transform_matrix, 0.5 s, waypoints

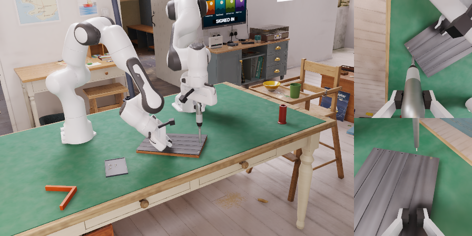R 495 -44 54, 29 65 -71, 87 -48 -9, 12. L 573 79 228, 0 0 -100, -98 -18 0, 30. Camera 1823 -744 797, -81 45 -38, 51 86 -5
right matrix: 0.397 0.872 0.287 0.495 0.589 -0.482 0.648 -0.044 0.704 -0.088 -0.705 0.054; gripper: 0.012
left matrix: 0.179 -0.984 0.000 0.573 -0.984 -0.179 0.002 0.079 -0.002 0.000 -1.000 0.228; gripper: 0.030

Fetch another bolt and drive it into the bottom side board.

right matrix: 0.398 0.871 0.288 0.496 0.594 -0.484 0.643 -0.044 0.699 -0.085 -0.710 0.037
left matrix: 0.176 -0.984 0.004 0.572 -0.984 -0.176 0.001 0.079 0.000 -0.004 -1.000 0.224; gripper: 0.000
